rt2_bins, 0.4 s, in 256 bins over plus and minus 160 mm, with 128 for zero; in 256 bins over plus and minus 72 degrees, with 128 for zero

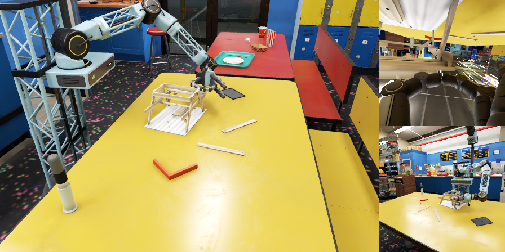R 693 110 135, -2 -99 -16, 100 -1 -6, 0, tips 0 -13 158, 30 110 168, 0 10 160, -30 110 168. Base. Camera 826 -1326 729, -12 86 -49, 99 14 -1

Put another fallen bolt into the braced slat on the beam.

0 128 129 124 128 128 129 255 128 128 128 128 128 128 128 128 128 128 128 128 128 128 128
